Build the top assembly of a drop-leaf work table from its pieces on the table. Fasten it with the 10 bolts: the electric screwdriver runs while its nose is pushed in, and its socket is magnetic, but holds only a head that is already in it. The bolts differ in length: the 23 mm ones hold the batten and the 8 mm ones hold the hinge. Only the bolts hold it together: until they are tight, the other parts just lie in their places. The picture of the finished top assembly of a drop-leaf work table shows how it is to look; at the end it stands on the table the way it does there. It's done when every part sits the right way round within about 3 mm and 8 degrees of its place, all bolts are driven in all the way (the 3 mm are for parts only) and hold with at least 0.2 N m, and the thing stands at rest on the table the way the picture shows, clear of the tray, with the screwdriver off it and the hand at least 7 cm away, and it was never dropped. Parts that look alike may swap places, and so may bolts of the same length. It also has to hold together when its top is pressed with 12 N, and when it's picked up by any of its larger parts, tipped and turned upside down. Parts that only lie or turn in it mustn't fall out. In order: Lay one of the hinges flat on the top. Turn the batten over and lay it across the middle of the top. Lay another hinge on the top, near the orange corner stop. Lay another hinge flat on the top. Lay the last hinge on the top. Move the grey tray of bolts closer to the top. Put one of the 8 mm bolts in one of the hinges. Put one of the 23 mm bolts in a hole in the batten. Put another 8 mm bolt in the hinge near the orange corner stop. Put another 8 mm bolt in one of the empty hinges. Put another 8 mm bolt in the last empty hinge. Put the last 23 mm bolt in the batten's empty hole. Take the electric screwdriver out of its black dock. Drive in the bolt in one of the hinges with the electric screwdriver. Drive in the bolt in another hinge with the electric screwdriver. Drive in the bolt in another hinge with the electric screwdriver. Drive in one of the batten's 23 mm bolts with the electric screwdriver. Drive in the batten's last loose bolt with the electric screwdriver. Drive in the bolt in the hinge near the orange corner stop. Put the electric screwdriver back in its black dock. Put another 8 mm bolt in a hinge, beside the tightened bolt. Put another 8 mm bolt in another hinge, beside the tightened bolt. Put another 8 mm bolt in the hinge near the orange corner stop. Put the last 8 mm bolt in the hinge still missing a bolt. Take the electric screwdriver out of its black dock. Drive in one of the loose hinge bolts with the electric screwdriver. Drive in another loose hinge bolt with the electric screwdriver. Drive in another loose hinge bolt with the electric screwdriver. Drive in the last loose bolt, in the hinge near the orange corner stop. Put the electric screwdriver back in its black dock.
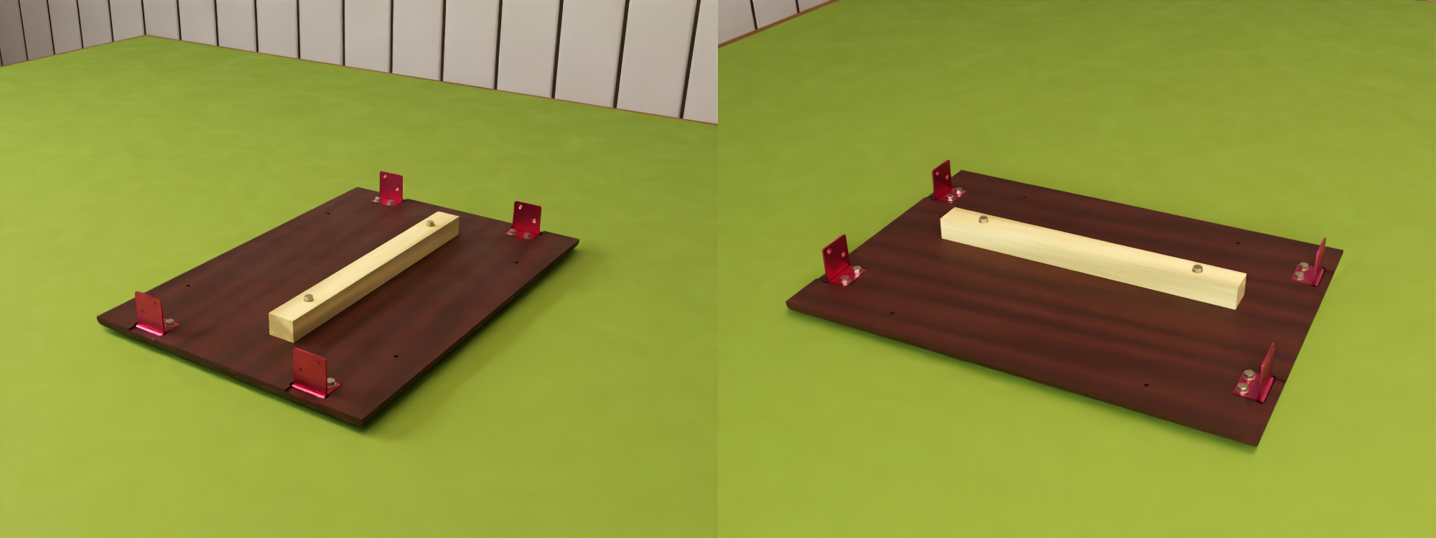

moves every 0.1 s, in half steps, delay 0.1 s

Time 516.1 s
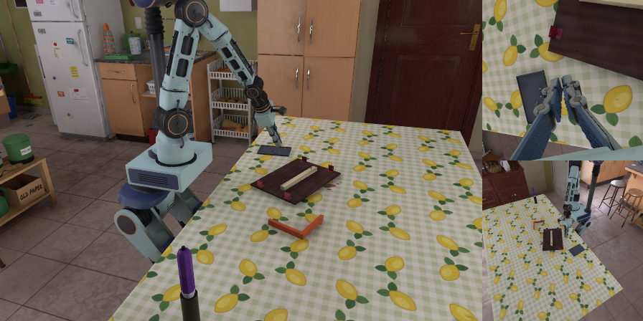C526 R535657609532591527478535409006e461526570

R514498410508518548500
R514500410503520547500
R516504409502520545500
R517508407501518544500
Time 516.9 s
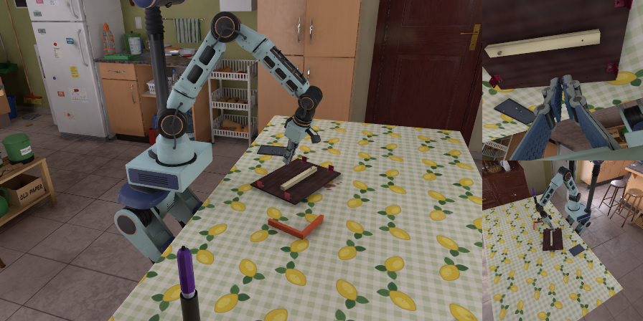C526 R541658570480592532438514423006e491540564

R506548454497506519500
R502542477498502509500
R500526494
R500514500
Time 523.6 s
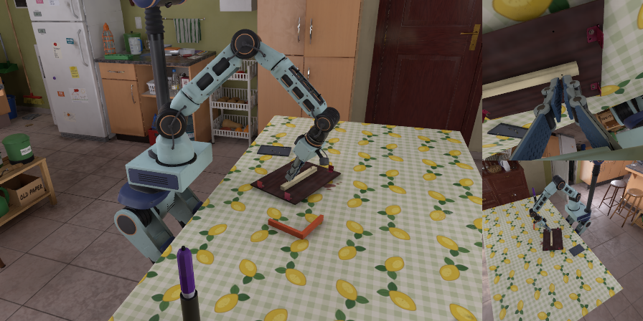C526 R543669557465588531432499427006e504552560

R499508499
R500506500
R500504500
hold
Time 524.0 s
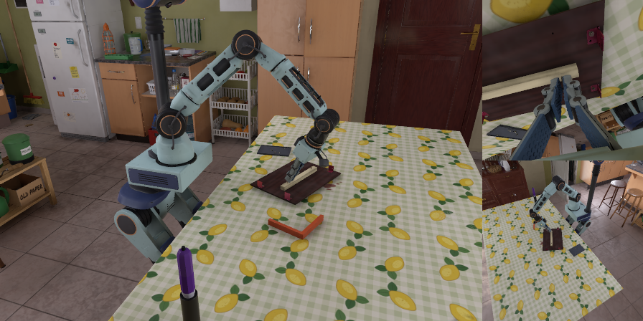C526 R543671557465588532432499427006e504552560

R500502500
hold
R500502500
hold
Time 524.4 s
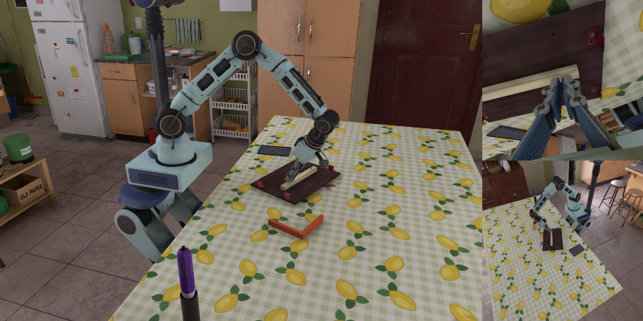C526 R543671557465588531432499427006e505552560

hold
hold
hold
R500502500
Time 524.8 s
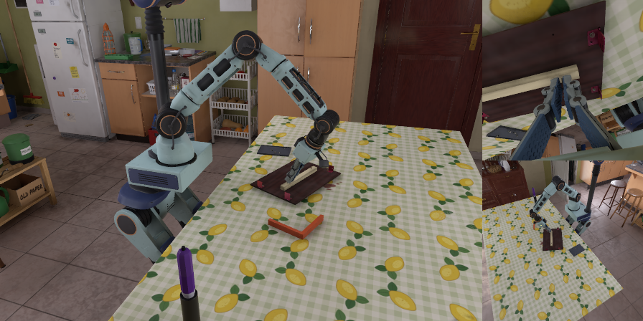C526 R543671557465588532432499427006e505552560

R500504500
R500506500
R500508500
R500508500
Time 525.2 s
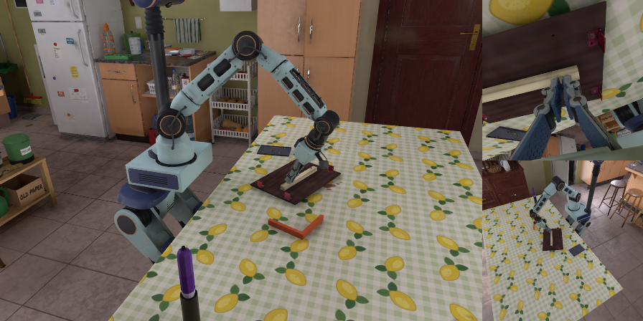C526 R542672556465588531432499427006e505553560

R500510500
R500510500
R500508500
R500506500
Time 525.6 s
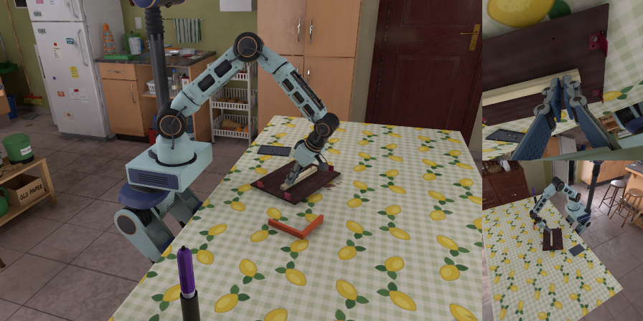C526 R542674556465588532432499427006e506554560

R500504500
hold
hold
hold
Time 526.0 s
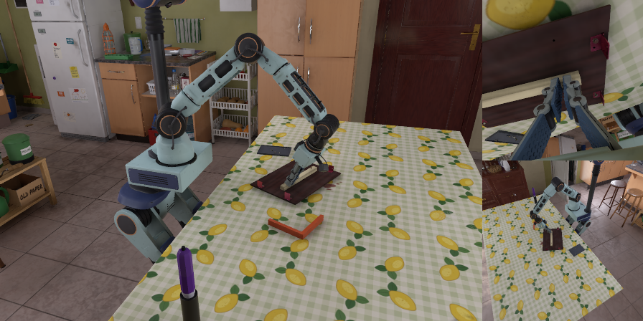C526 R543675556465588532432499427006e506554560

Re492490449
hold
hold
hold
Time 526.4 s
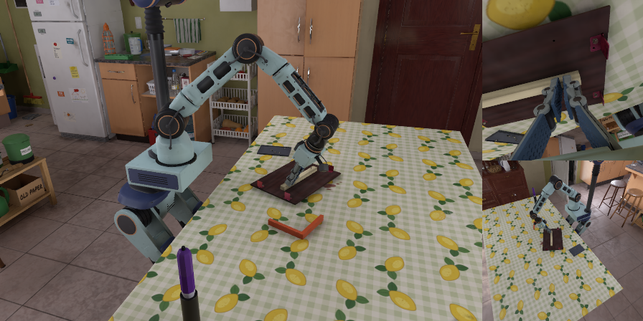C526 R543675556465588532432499427006e505553554

hold
hold
hold
hold
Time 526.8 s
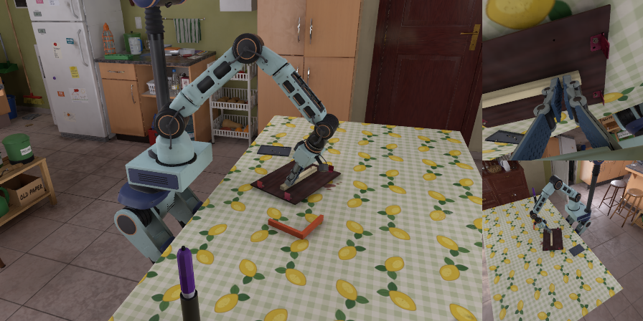C526 R542675557465588531432499427006e505553554

hold
hold
hold
hold
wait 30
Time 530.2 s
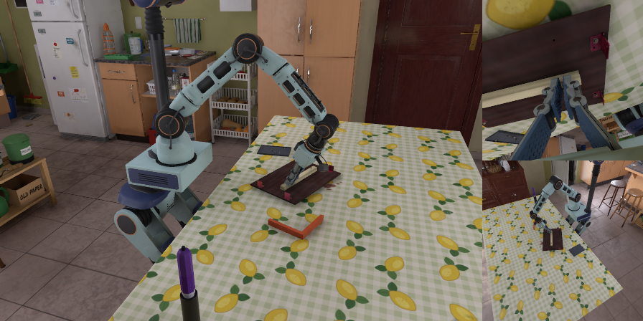C526 R542675556465588532432499427006e505553554

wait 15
R500500500500502500514
R500500500500502500504
R500500500500500500500
hold
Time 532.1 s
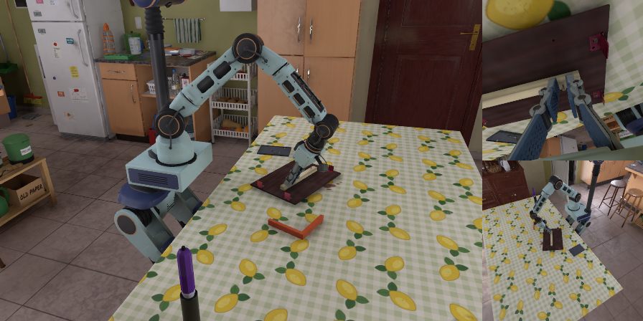C526 R543675556466588532431499427021e505553554

hold
hold
R500496500
R500486500
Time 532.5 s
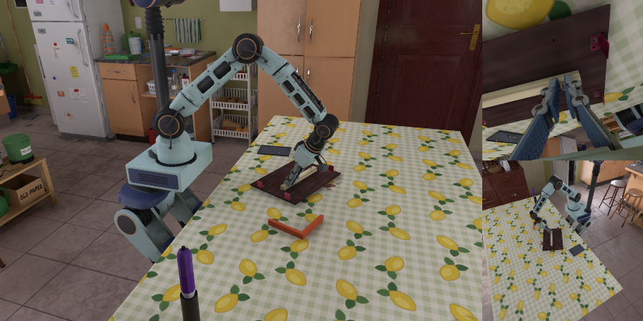C526 R542675557465588532432499427010e505553554

R500470497500500500540
R498450493500500500540
R492436482499500499540
R481428461497502497500
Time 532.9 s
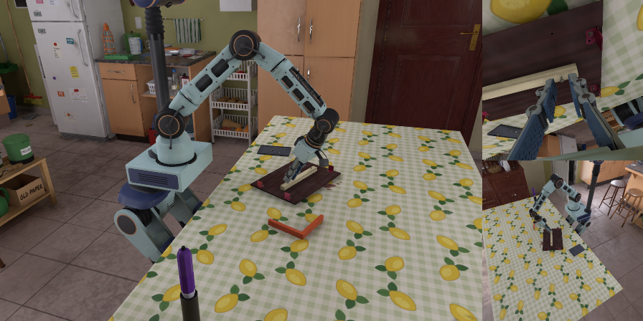C526 R542668556465588532432499427030e502550554

R470426440497502497500
R466436425494502497500
R462444417494502497500
R461452415494502497500
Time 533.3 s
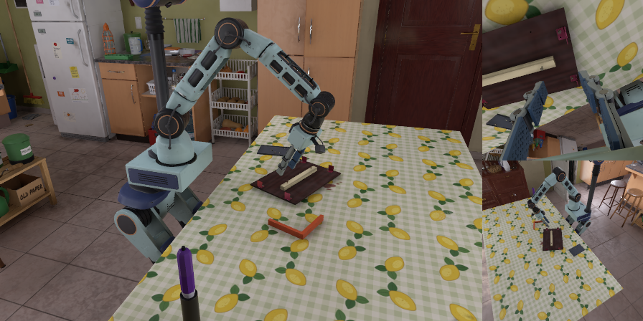C526 R537653544469590529430499428055e491540551

R459456411494504497500
R459460411494504497500
R458464410493502496500
R458468410493502496500
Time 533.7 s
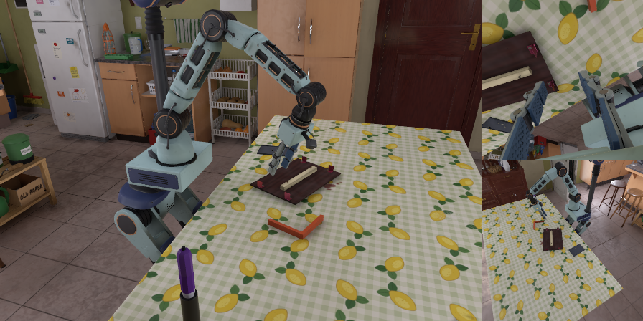C526 R528643525472592526428498430055e482535547

R458468407491502495500
R459470408491504495500
R458472410491504495500
R456472408491504495500
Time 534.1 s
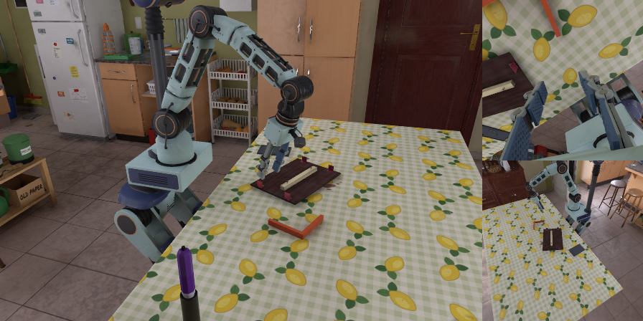C526 R518636505477595522427498432055e475532543

R456470406491504495500
R456472406491504495500
R456476408491504495500
R456476406491504495500
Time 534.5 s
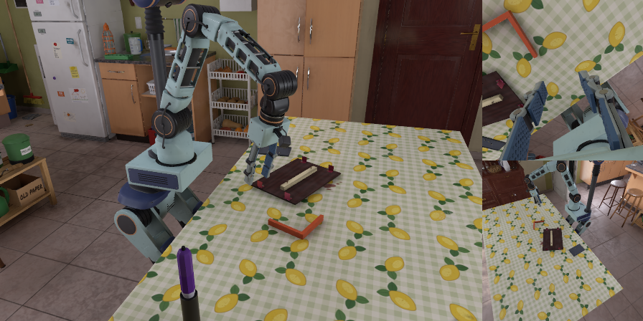C526 R509630485482597517424497435055e471531538

R456478406493504493500
R456478406493504493500
R455478407491504495500
R458480407491504495500
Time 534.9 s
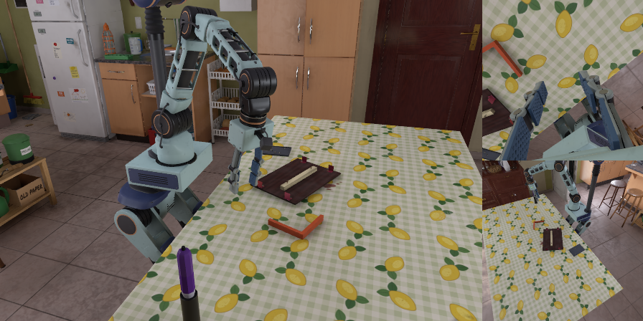C526 R500625467487598513422498437055e469532532

R458482404491504495500e505520459
R455482404493504493500
R456484406493504493500
R458486404493504493500
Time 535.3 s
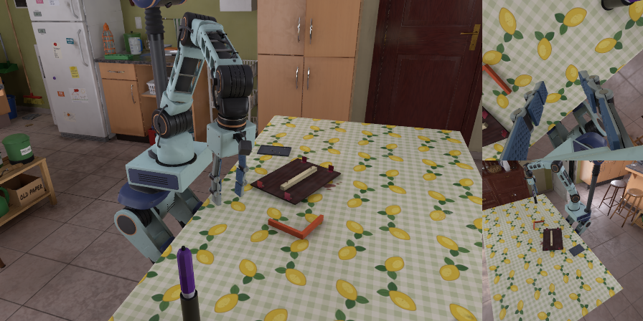C526 R489620444492599508420498440055e470537522

R459488403493502496500
R459488406493502496500
R458488407494504495500
R456490408494504495500
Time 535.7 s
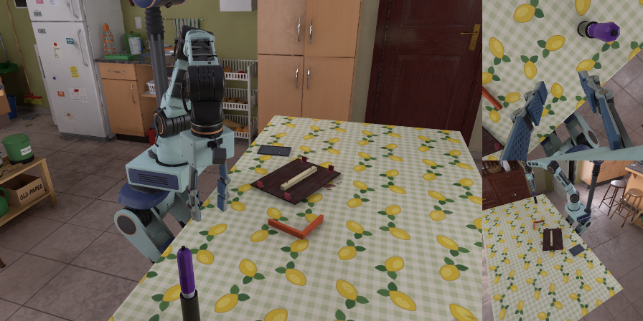C526 R480617423496600503419499442055e468544507

R461496413
R467500426496502496500
R476506446
R486508468
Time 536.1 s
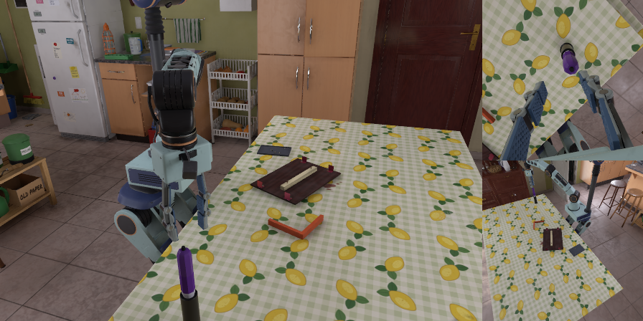C526 R471616404499600501418500443055e462558491

R495512485497500500500
hold
hold
hold
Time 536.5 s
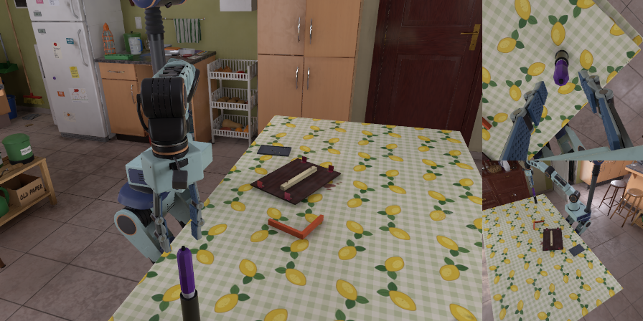C526 R469618400500600500417500444055e460562487

hold
hold
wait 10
R500504500500500500495
R501514501
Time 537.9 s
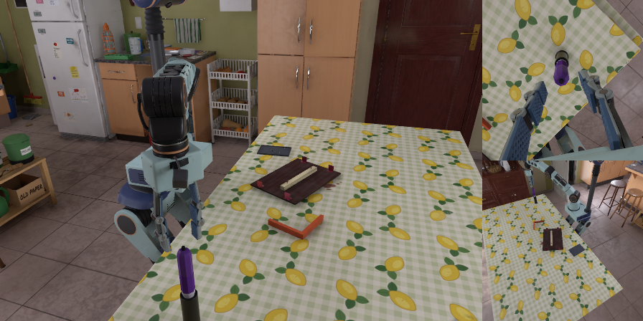C526 R469618400500600499417499444055e460561487

R500522503
R500526506
R500532506500502500495
R502550504
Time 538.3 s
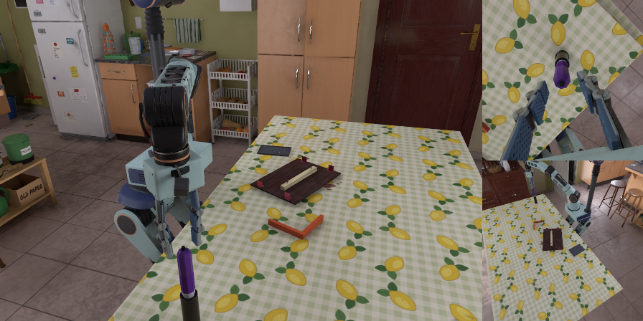C526 R469623401500600499417499444047e461560489

R501568501
R500574500
R500570500e515512495
R500562500
